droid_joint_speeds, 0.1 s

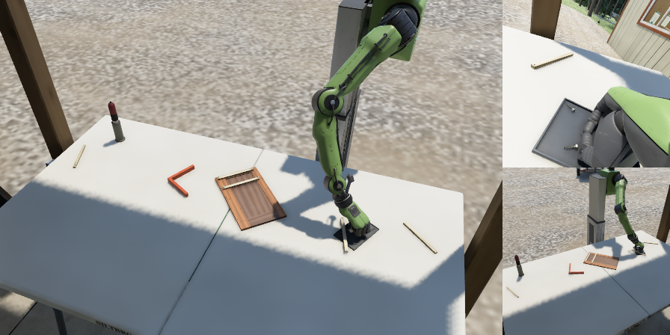R joints -44 45 62 17 71, 132 -529 -1, 8 15 -99, 90 -44 0, 0, tips 18 38 106, 19 51 108, 7 43 70, -10 40 63. Torso joints 841. Base. Camera 230 -1633 1197, -33 68 -65, 90 43 -1

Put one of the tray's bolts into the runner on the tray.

[-0.23, 0.21, 0.29, -0.14, 0.26, 1.00, 0.000, 0.000, 0.000, 0.000, 0.000, 0.000, 0.000, 0.000, 0.000, 0.000, 0.000, 0.000, 0.000, 0.000, 0.000, 0.00]
